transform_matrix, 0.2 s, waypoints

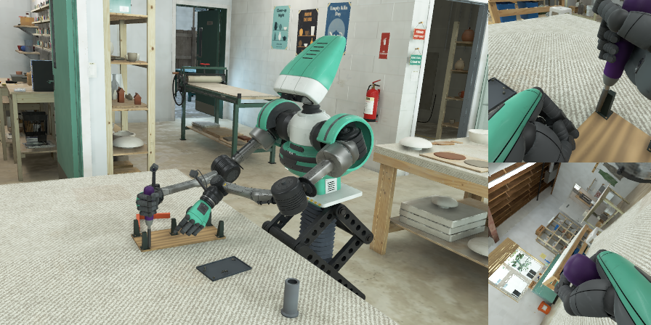R 639 32 191, -27 96 12, 96 26 9, 0, tips 35 62 103, 20 35 71, 5 36 68, -9 32 63, -22 31 60. L 560 -30 54, 56 -32 -77, -50 -86 0, 0, tips 21 -44 81, 17 -47 124, 6 -43 74, -10 -40 66, -22 -39 60. Base. Camera 1073 1337 686, -47 -84 -25, -88 48 5
right matrix: -0.051 0.962 -0.267 0.639 -0.140 0.257 0.956 0.032 0.989 0.086 0.122 0.191; gripper: 0.000; thumb: 0.035 0.062 0.103; index: 0.020 0.035 0.071; middle: 0.005 0.036 0.068; ring: -0.009 0.032 0.063; little: -0.022 0.031 0.060
left matrix: 0.661 -0.502 0.558 0.560 -0.385 -0.865 -0.322 -0.030 0.644 -0.002 -0.765 0.054; gripper: 0.000; thumb: 0.021 -0.044 0.081; index: 0.017 -0.047 0.124; middle: 0.006 -0.043 0.074; ring: -0.010 -0.040 0.066; little: -0.022 -0.039 0.060
base: 0.000 0.000 0.000

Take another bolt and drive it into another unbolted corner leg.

right matrix: -0.053 0.962 -0.266 0.638 -0.134 0.257 0.957 0.032 0.990 0.086 0.115 0.191; thumb: 0.034 0.065 0.102; index: 0.021 0.045 0.054; middle: 0.006 0.045 0.057; ring: -0.010 0.044 0.054; little: -0.022 0.042 0.049
left matrix: 0.661 -0.502 0.558 0.560 -0.385 -0.865 -0.321 -0.030 0.644 -0.002 -0.765 0.054; index: 0.017 -0.048 0.125
